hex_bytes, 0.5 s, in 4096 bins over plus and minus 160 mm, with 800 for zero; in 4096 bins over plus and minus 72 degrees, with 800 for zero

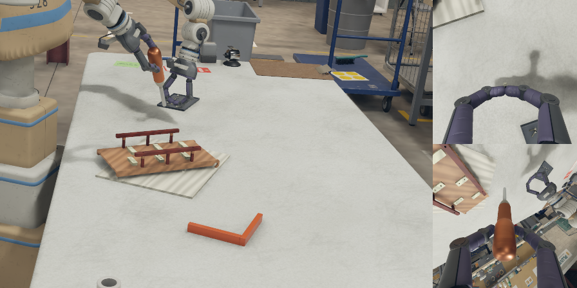R -113 476 1788, 55 67 50, -10 -54 84, 29, tips 0 -24 145, 0 22 145. L -69 689 2077, -21 94 -26, -81 -2 58, 0, tips 0 8 128, 0 -6 129. Base. Camera 739, 3 36 93, 100 -9 0

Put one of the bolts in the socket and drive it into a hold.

946AC3AF97497BB7C7E3B80080080080080080098774C8798D3A9C500FFF800800800800800800800800800
